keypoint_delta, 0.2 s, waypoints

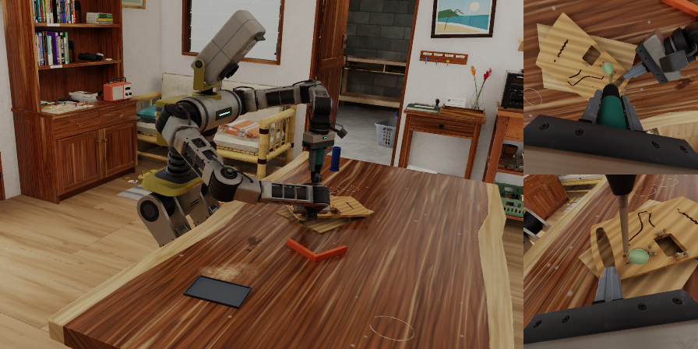R 186 623 1509, -9 58 81, 99 0 12, 0. L 216 475 1557, 0 100 0, -76 0 -65, 32. Base. Camera 669, 2 31 95, 100 -6 0

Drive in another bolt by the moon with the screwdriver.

R500501500500500500500500500 L519495509524500521476499479 B500500500
